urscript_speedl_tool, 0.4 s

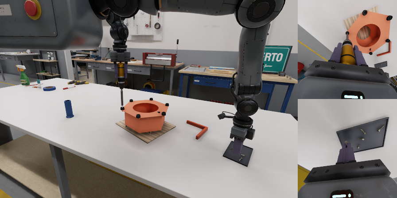R 387 420 541, 4 100 -4, 71 0 71, 3. L -141 153 786, 0 100 0, 97 0 25, 35. Base. Camera 1221, 1 33 94, 100 -2 0

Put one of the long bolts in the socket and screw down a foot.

speedl(in_tool([0.000, 0.000, 0.000, 0.00, 0.00, 0.00]), a=5) # right
rq_move(254) # right
speedl(in_tool([0.001, 0.003, -0.007, 0.00, 0.00, 0.00]), a=5) # left
rq_move(255) # left
set_base([0.000, 0.000, 0.000])
